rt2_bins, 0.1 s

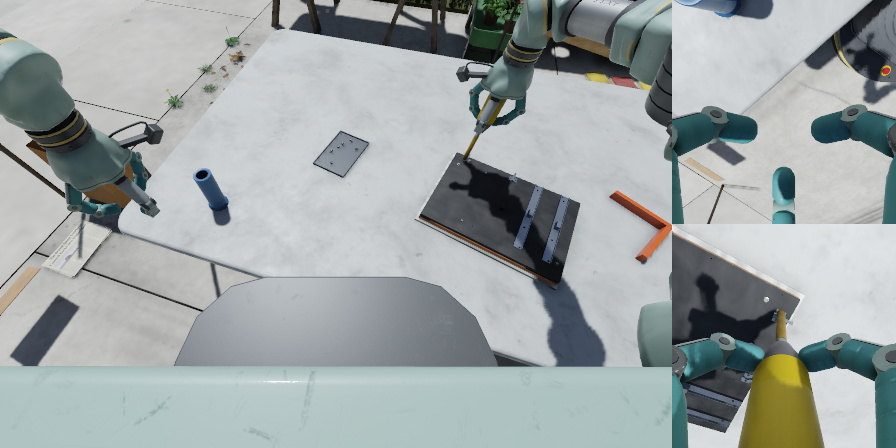R 645 -340 897, 1 0 -100, 81 -58 1, 28, tips 0 -24 132, 19 9 132, -19 9 132. L 387 346 940, 0 0 -100, -49 -87 0, 44, tips 0 30 133, 26 -15 133, -26 -15 133. Base. Head 0 59. Camera 95 1 1356, 52 0 -86, 0 -100 0

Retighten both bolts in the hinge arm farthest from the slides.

0 128 128 128 128 128 130 231 128 128 128 128 128 128 128 128 128 128 128 128 128 128 128 176 128 128 128 128 128 128 128 128 128 128 128 128 128 128
